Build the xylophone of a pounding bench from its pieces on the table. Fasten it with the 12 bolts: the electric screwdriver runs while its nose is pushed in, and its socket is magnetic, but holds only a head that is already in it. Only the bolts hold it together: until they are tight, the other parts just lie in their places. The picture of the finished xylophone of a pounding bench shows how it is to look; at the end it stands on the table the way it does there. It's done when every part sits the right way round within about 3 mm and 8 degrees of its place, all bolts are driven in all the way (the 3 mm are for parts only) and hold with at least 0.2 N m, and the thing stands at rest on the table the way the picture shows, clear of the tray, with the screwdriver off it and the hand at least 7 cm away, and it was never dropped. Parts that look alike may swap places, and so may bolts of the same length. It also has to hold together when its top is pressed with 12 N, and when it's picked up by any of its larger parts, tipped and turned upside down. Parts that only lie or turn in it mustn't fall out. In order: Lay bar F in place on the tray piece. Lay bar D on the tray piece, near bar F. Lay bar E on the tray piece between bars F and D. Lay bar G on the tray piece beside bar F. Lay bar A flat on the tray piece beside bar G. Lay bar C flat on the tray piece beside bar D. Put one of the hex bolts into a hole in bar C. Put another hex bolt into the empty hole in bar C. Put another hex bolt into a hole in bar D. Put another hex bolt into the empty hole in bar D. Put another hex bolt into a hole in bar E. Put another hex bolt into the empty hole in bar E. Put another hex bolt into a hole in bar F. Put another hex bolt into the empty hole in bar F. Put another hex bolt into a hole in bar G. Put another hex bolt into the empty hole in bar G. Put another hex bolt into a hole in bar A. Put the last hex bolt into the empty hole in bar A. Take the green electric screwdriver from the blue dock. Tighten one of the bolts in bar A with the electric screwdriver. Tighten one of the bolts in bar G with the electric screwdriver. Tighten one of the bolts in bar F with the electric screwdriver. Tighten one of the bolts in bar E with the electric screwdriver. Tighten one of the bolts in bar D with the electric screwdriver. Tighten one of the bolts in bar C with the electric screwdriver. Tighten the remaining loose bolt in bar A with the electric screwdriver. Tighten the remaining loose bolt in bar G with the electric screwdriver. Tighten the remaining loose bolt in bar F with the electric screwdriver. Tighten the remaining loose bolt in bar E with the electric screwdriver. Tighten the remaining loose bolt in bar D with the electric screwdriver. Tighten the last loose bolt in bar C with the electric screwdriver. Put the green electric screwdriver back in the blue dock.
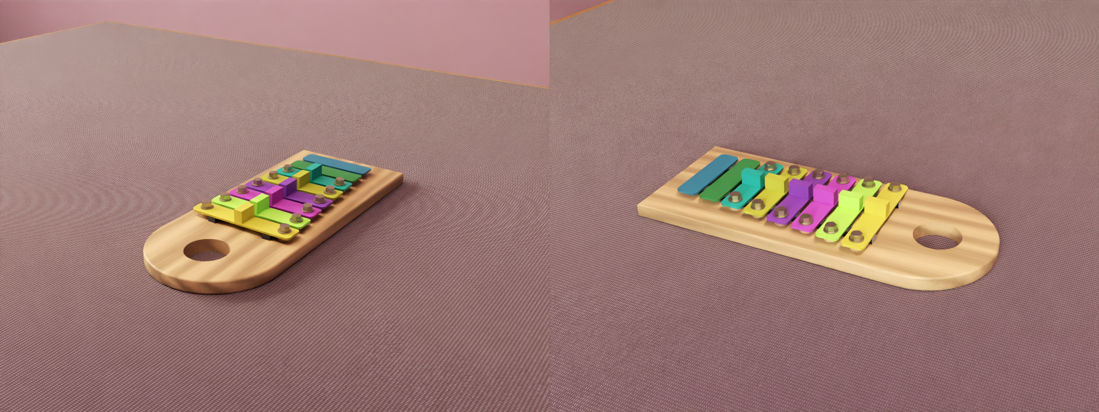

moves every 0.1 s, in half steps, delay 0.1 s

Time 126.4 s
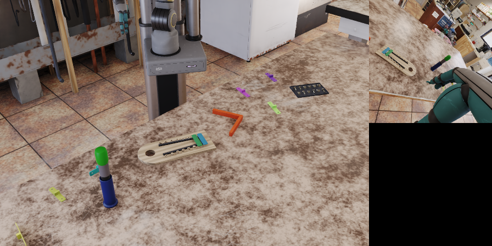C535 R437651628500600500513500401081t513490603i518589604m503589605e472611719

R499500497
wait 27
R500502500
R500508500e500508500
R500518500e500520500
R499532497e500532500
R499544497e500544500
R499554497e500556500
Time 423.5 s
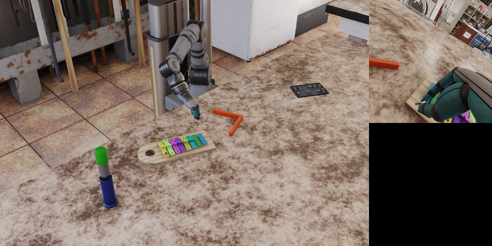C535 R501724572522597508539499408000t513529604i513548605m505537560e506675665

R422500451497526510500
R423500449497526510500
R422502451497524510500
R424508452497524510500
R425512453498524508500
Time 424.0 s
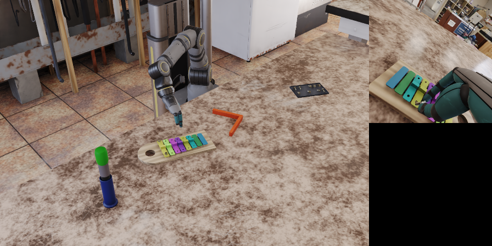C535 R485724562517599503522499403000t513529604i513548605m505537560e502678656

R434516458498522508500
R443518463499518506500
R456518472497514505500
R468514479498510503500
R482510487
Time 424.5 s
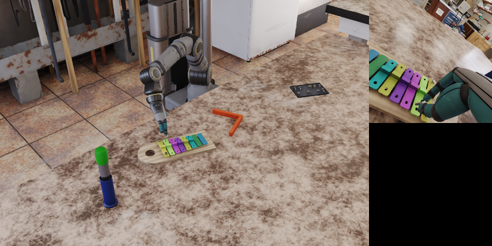C535 R474728555513599500510499401000t513529604i513548605m505537560e499683650

hold
R497502498499502502500
hold
hold
hold
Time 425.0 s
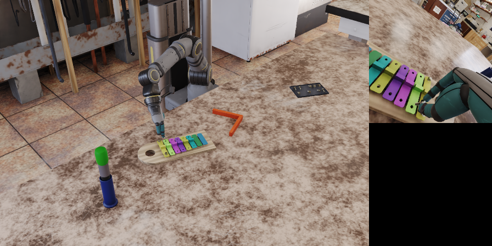C535 R472728555512599499509498400000t513529604i513548605m505537560e499683649

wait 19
R503502499
R503506499
R503510499
R502512501499500502500
R502512501
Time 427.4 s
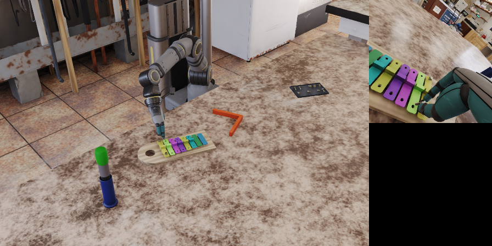C535 R473730555512599499509498400000t513529604i513548605m505537560e499683650

R503512502497502501500
R502510501
R502508501
hold
R498502499
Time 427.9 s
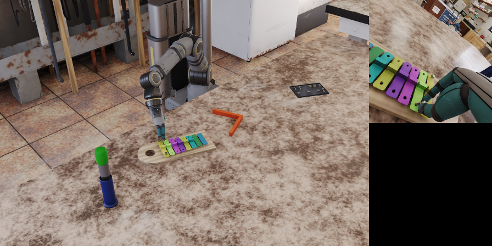C535 R473732555512599498508497400000t513529604i513548605m505537560e500682650

hold
R498502499
R498500499500500504500
R500500500499500509500
R504498500499500518500
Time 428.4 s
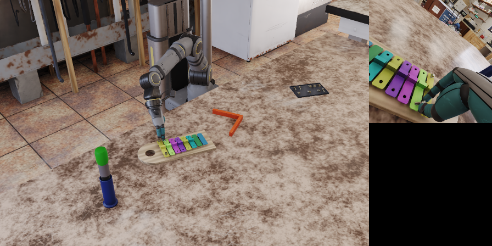C535 R472732555511599498508497400000t513529604i513548605m505537560e500682650

R509498501499500529500
R511500502496500537500
R513498501496500542500
R515500502496500542500
R515500502498500543500
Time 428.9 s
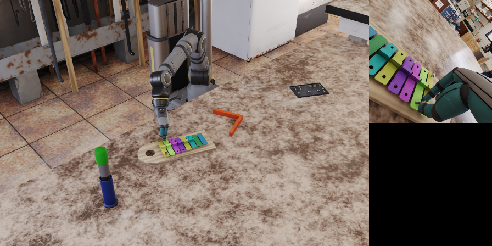C535 R473732555489599496508497400000t513530604i513548605m505537560e504680654

R516500500497500540500
R514502499496498537500
R510500499496498526500
hold
R503500499
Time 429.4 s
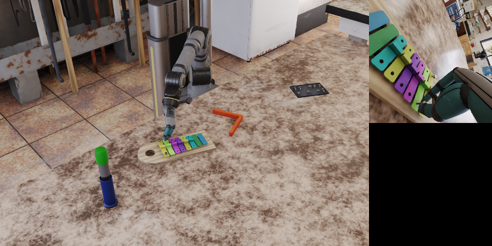C535 R475732555464593493510497401000t513530604i513548605m505537560e511677658

R502500501
hold
hold
hold
hold
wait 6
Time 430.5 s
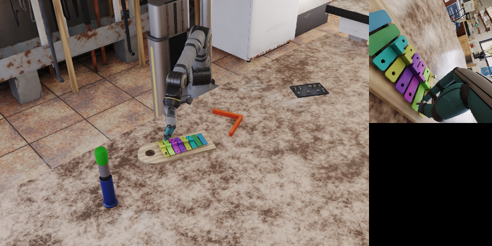C535 R475732555464593493510497401000t513530604i513548605m505537560e511677658

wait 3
R500500500498502499500
R497500501493502491500
R496502502489502484500
R493502503486500477500
R494502506484500476500
R493502503486500477500
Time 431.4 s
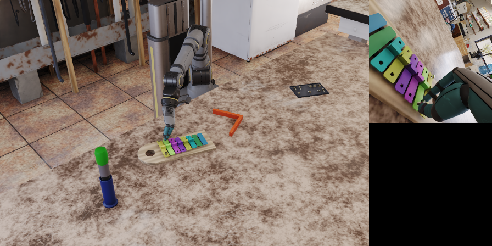C535 R475733556474596487508489401000t513530604i513548605m505537560e508676660

R496502502487500483500
hold
R500502500496500495500
hold
Rt500501500i500499500
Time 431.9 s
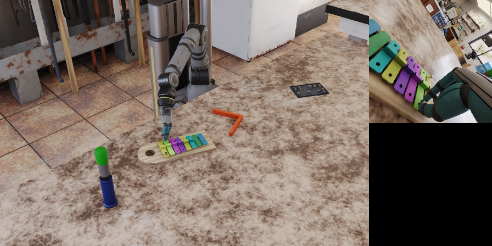C535 R475733556481596481507482402000t513530604i513548605m505537560e507676661

Rt500501500i500499500
Rt500499500i500501500
Rt500498500i500502500
Rt500497500
Rt500498500i500502500
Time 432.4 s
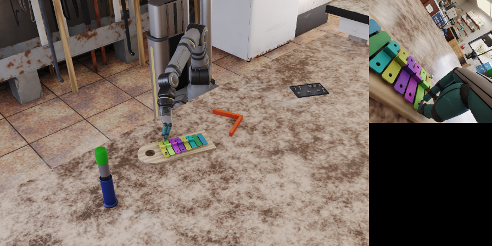C535 R474733556481596481507482402002t513528604i513549606m505537560e507676661

Rt500499500i500502500m500500501
hold
Rm500500502
hold
hold
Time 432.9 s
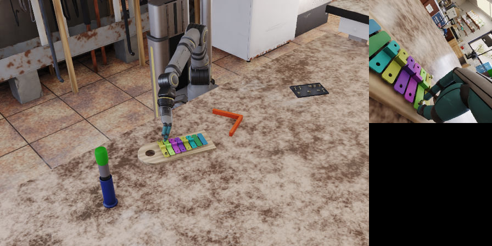C535 R474733556481596481507482402004t513527604i513551606m505537562e507676661

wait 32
R500496500
R500490500
R505482499
R514474499500496500500
R534470502502492501500
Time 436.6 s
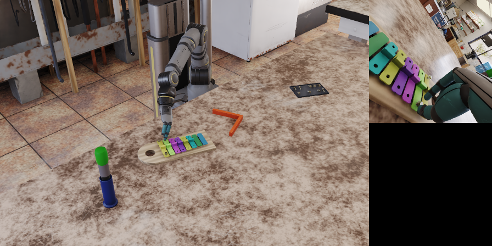C535 R475731556481596481507482402005t513527604i513551606m505537562e507676662

R557468502502488501500
R584474504502482504500
R607482504502476504500
R623488504502472504500
R632492505502472504500
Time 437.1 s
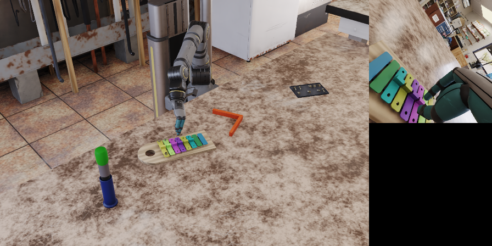C535 R492726556482596480521484403005t513527604i513551606m505537562e510674666

R634494506502472504500
R636494507502470504500
R635494508502470504500
R636494507502470504500
R634494510501470505500
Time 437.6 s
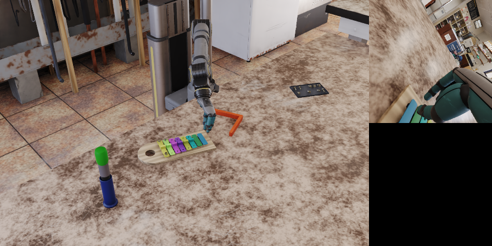C535 R519725558483596478540486410005t513527604i513551606m505537562e513673668

R635494516501470505500
R632494528500470504500
R627496541500470504500
R620498556500468504500
R615498569500468504500
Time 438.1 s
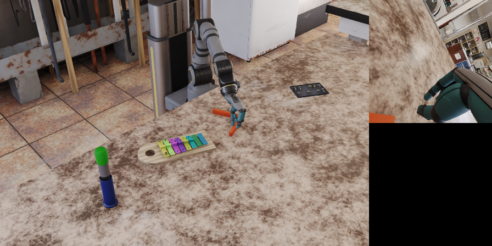C535 R546724564484595474559488420005t513527604i513551606m505537562e516673670

R613500577502468504500
R609500579501468505500
R611500580501468505500
R610500582500468504500
R610500582500468504500
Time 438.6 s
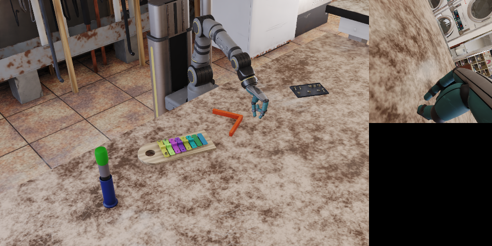C535 R569724579487595471576491435005t513527604i513551606m505537562e516672676

R608500581500468504500
R609500579500468504500
R610500577500468504500
R609500579500468504500
R608500581498468503500
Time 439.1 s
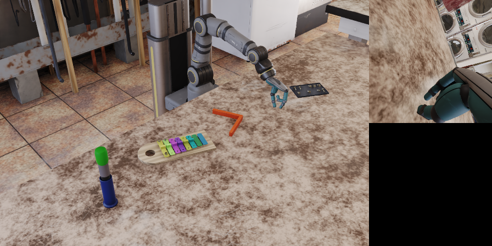C535 R591724596490594468589494454005t513527604i513551606m505537562e518672677

R602500587498468503500
R593500590498468503500
R579502601498468503500
R567502610498468503500
R556504617497468505500
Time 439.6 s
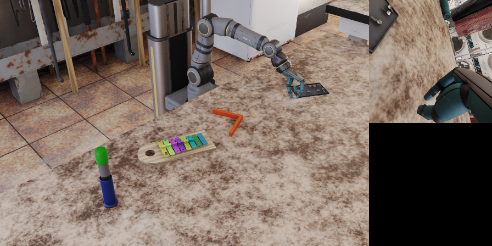C535 R608724612495594465596495473005t513527604i513551606m505537562e521672677

R550504623497468505500
R548506626498466503500
R548506626496466502500
R546506625496466502500
R546506625496468502500
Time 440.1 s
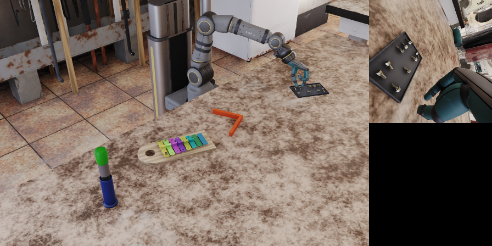C535 R619725638501592462600498496005t513527604i513551606m505537562e520672681

R543508619498470503500
R539508610498472503500
R531504588498476503500
R522500564499482502500
R513500540
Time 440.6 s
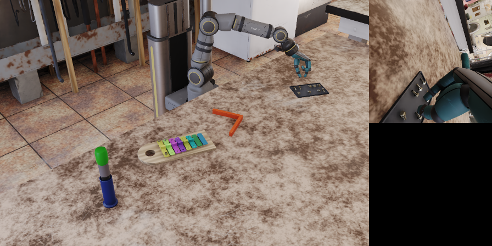C535 R628726661506591460599501517005t513527604i513551606m505537562e522672683

R507500520500494500500
hold
hold
hold
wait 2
B500497500
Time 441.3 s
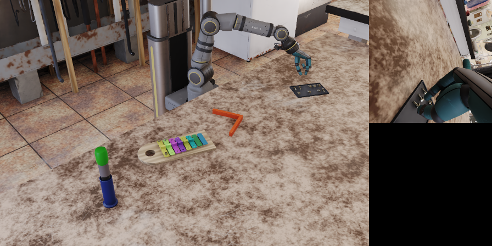C535 R629727664507591460598501519005t513527604i513551606m505537562e523672683

B500487500
B501476500
B501472500
B501480500
hold
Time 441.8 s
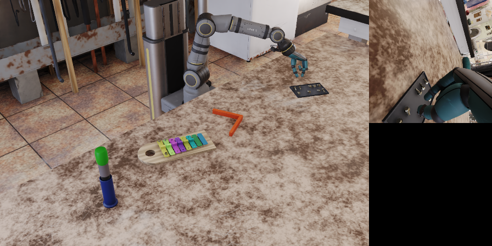C535 R622726658507591460598500519005t513527604i513551606m505537562e516672677

hold
hold
hold
hold
hold
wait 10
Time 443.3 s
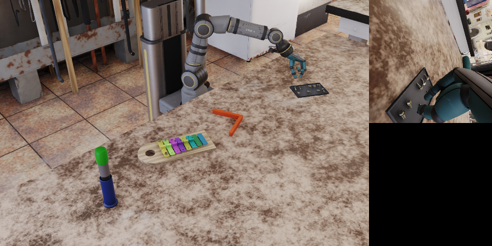C535 R621727657507591460598501519005t513527604i513551606m505537562e515672675

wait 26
R501506498493500500500
R503514499486500501500
R505528499473498502500
R510538499464498502500
R511542497460496501500
R512544500460496501500
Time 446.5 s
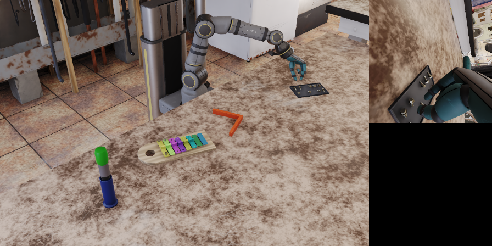C535 R622731656506584447598505520005t513527604i513551606m505537562e518673675

R507538500469496500500
R505534499
R502522497491498499500
R501516498
hold
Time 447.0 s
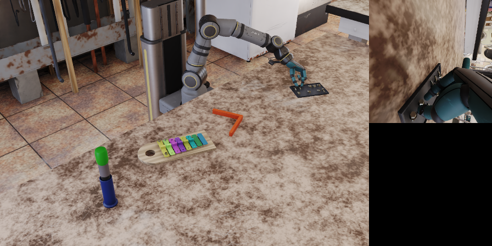C535 R624737656507575434598509520005t513527604i513551606m505537562e521673675

hold
hold
hold
hold
Ri500501500
hold
hold
R499500497
Ri499501500
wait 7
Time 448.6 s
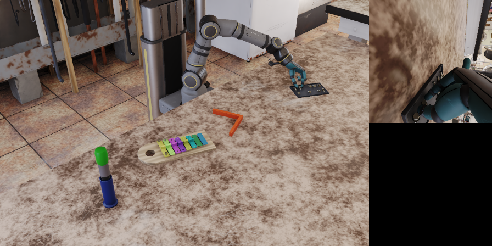C535 R624738656507574433597509521005t513527604i513552605m505537563e521674675

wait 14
Ri500501500
R499498497501500494500
R497496498505500484500
R497496498503500483500
R497498498503500488500
R498500496i500499500
R501500491
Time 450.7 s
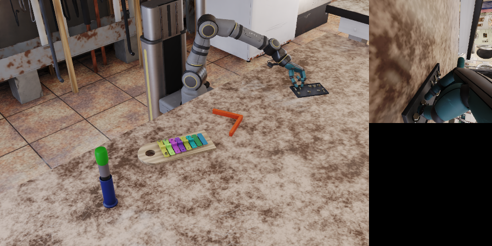C535 R624738655513574434598501521005t513527604i513552605m505537563e519673676

hold
hold
R504498498500508500500
R508498498500518500500
R507496500500520500500
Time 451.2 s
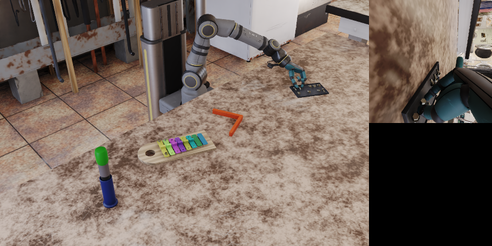C535 R624738654512574434598500519005t513527604i513551605m505537563e520673676

hold
R500498500
R498502499
R498502499
hold
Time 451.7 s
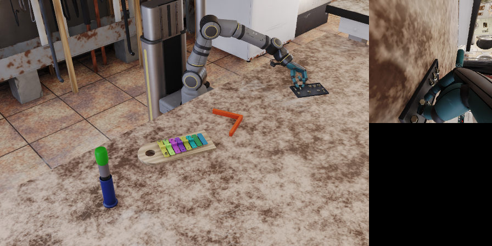C535 R625738655507574434599500511005t513527604i513551605m505537563e522674675

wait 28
R498500499
R497500498
hold
hold
R503498499500506500500
R505496499500516500500
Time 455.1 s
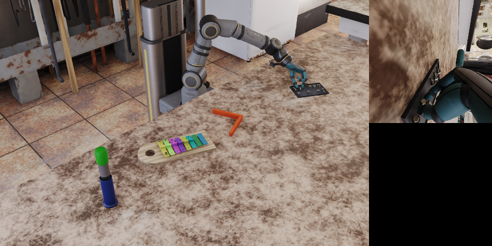C535 R624738655507574433599500511005t513527604i513551605m505537563e522674675

R507496500500520500500
hold
hold
R498500499
R497502498
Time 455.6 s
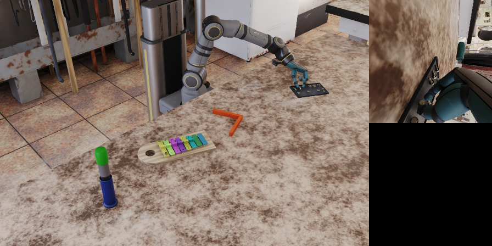C535 R625738655501574433600500502005t513527604i513551605m505537563e525675675

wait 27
R498500499
hold
R496500500
R498500499
R501500498501504498500
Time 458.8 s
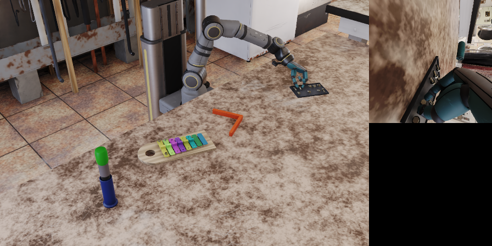C535 R624738655501574433600500502005t513527604i513551605m505537563e524675675

R504498498501512498500
R507496497500520500500
R505496499500518500500
hold
R498500499
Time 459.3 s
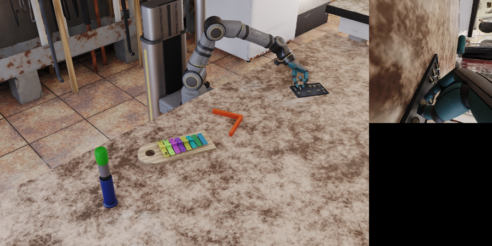C535 R625738655495574433600500493005t513527604i513551605m505537563e528676675

R498500499
hold
R498500499
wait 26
R498500496
R498500496502500501500
hold
